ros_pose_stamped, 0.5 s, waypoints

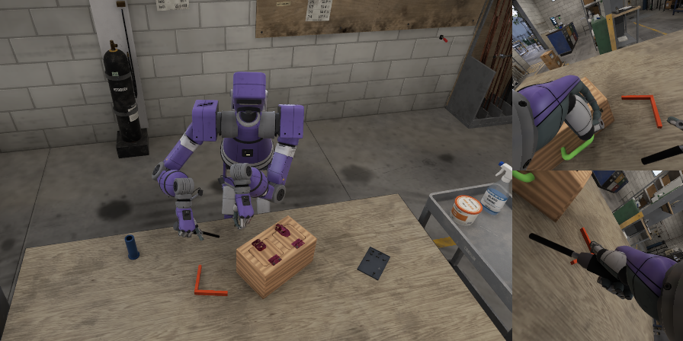R 481 -257 123, 10 -28 -95, 91 41 -2, 0, tips 65 96 78, 21 30 73, 6 27 61, -11 25 59. L 483 -38 203, 14 -23 -96, -90 -44 -3, 0, tips 18 -40 106, 19 -54 107, 6 -45 64, -10 -43 57. Base. Camera 1537 -10 1386, -76 3 -64, 1 100 3
right_pose: {position: {x: 0.4811, y: -0.2568, z: 0.1225}, orientation: {x: 0.537, y: 0.829, z: -0.092, w: 0.123}}
right_gripper: {position: 0.0000}
right_thumb: {thumb_x: 0.0651, thumb_y: 0.0957, thumb_z: 0.0784}
right_index: {index_x: 0.0208, index_y: 0.0295, index_z: 0.0735}
right_middle: {middle_x: 0.0057, middle_y: 0.0269, middle_z: 0.0614}
right_ring: {ring_x: -0.0112, ring_y: 0.0245, ring_z: 0.0595}
left_pose: {position: {x: 0.4833, y: -0.0383, z: 0.2031}, orientation: {x: 0.839, y: -0.526, z: 0.124, w: 0.060}}
left_gripper: {position: 0.0000}
left_thumb: {thumb_x: 0.0181, thumb_y: -0.0399, thumb_z: 0.1058}
left_index: {index_x: 0.0189, index_y: -0.0537, index_z: 0.1075}
left_middle: {middle_x: 0.0065, middle_y: -0.0446, middle_z: 0.0638}
left_ring: {ring_x: -0.0099, ring_y: -0.0428, ring_z: 0.0567}
base: {forward: 0.0000, left: 0.0000, turn_left: 0.000}

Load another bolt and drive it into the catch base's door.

right_pose: {position: {x: 0.4633, y: -0.2827, z: 0.0502}, orientation: {x: 0.654, y: 0.756, z: -0.020, w: 0.022}}
right_thumb: {thumb_x: 0.0646, thumb_y: 0.0952, thumb_z: 0.0802}
right_index: {index_x: 0.0213, index_y: 0.0293, index_z: 0.0691}
right_middle: {middle_x: 0.0050, middle_y: 0.0292, middle_z: 0.0594}
right_ring: {ring_x: -0.0106, ring_y: 0.0266, ring_z: 0.0548}
left_pose: {position: {x: 0.4782, y: -0.0950, z: 0.1347}, orientation: {x: 0.764, y: -0.630, z: 0.114, w: 0.080}}
left_thumb: {thumb_x: 0.0182, thumb_y: -0.0439, thumb_z: 0.1037}
left_index: {index_x: 0.0194, index_y: -0.0509, index_z: 0.1061}
left_middle: {middle_x: 0.0065, middle_y: -0.0446, middle_z: 0.0637}
left_ring: {ring_x: -0.0099, ring_y: -0.0428, ring_z: 0.0566}
base: {forward: -0.0001, left: 0.0002, turn_left: 0.000}
